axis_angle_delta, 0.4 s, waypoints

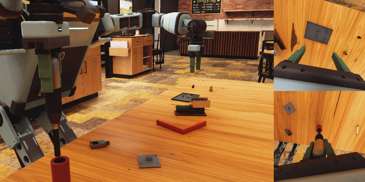R 489 -443 256, 0 -1 -100, 39 -92 1, 32. L 505 500 153, 0 0 -100, 0 100 0, 90. Base. Camera 889 -825 369, -46 85 -24, 88 48 -1

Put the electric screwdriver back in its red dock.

right position: -0.1 0.0 -4.4; gripper: 0.0
left position: 0.0 0.0 0.0
base: 0.0 0.0 0.0
